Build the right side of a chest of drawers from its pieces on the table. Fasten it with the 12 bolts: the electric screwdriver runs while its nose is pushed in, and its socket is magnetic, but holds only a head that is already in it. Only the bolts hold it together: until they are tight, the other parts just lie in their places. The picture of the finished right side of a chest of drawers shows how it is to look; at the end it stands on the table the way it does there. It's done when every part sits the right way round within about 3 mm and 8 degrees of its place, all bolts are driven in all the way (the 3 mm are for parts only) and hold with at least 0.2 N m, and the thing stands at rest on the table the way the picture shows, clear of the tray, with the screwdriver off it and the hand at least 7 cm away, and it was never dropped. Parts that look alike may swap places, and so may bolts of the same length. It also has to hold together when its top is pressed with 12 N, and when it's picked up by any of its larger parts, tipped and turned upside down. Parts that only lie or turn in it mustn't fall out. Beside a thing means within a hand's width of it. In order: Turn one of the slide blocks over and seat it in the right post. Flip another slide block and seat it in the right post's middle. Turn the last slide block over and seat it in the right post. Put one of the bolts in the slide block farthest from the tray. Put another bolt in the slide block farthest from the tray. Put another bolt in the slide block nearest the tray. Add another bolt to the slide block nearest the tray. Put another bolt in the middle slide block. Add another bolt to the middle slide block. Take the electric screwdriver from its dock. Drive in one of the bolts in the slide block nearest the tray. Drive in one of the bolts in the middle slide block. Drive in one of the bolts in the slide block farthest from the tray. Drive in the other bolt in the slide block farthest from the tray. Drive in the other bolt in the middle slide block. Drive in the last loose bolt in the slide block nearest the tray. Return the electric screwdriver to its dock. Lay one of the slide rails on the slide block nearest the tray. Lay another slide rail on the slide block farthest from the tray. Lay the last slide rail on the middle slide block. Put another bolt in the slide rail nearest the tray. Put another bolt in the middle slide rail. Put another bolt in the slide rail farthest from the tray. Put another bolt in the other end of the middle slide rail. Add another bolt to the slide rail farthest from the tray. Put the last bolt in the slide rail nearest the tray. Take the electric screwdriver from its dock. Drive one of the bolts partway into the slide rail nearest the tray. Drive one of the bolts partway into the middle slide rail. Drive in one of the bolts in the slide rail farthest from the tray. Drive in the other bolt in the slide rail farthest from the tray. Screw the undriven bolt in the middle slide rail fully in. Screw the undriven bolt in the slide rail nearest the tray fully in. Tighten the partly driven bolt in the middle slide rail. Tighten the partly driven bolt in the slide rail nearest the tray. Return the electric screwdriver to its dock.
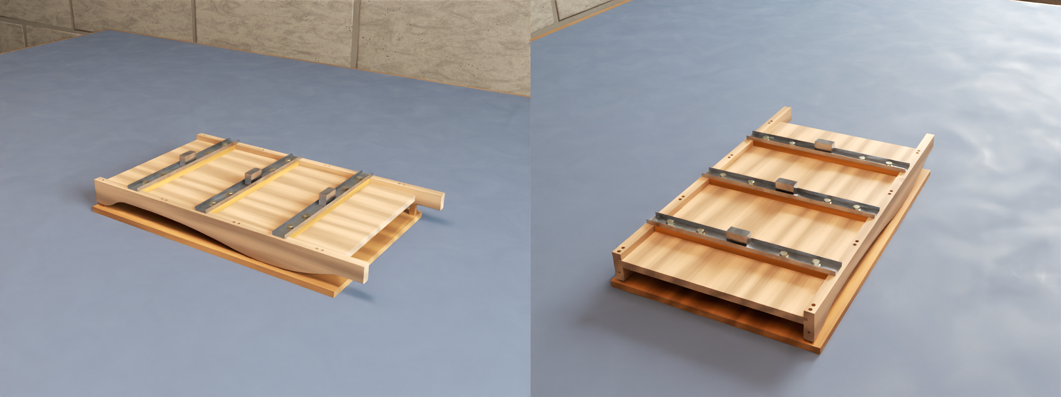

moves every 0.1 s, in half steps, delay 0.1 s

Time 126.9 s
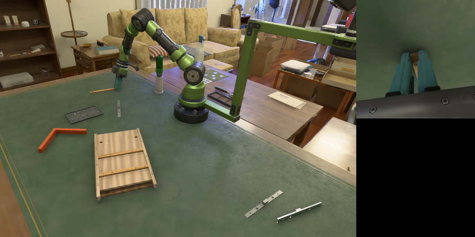C532 R419640552473595485548500413013e467539507

R500486500e498498487
R504472500503500495500
R509458501507502488500
R516446505512504475500
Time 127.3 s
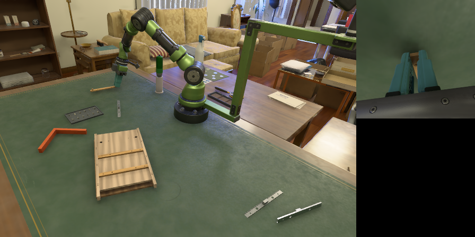C532 R420636552475596487548500412013e467538505

R522440506520506463500
R528440507523508453500
R533444510525508450500
R537448512523508449500
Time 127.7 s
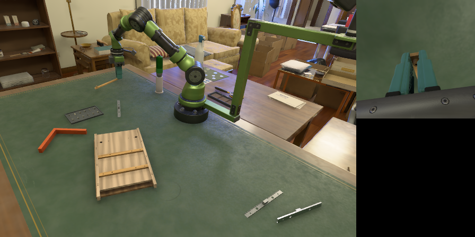C532 R425623553504600502544500410013e466537495

R541450513523508449500e471536474
R546452513521508448500
R550456513521508448500
R554460515521508448500
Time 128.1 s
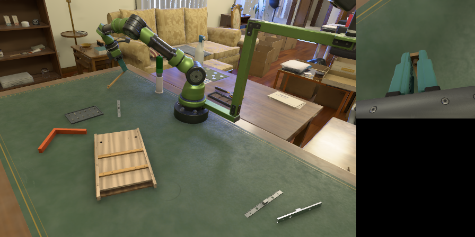C532 R434612556541589517538500408013e461543489

R556464515520508447500
R560470517517510447500
R563476516517510447500e474552496
R566482518517508447500
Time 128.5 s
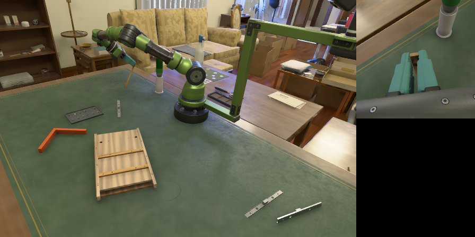C532 R447604560573563525532500405013e456552488

R566488518515508446500
R564496517514508448500
R561502515513506454500
R547506511508504467500
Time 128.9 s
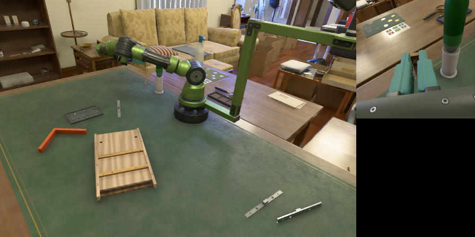C532 R461602563593527525526500404013e451564488

R529506506504504481500
R514504504502502492500
hold
R500502500
